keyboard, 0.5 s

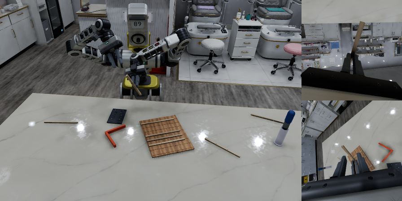R -161 485 1028, 36 71 -61, -85 52 9, 32. L -79 610 1030, 1 26 -97, 96 -27 -7, 8. Base. Camera 940, 0 57 82, 100 0 0

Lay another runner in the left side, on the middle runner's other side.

R> a2 r3 w3 L> d15 f5 w4 i7 q9 j31 x8
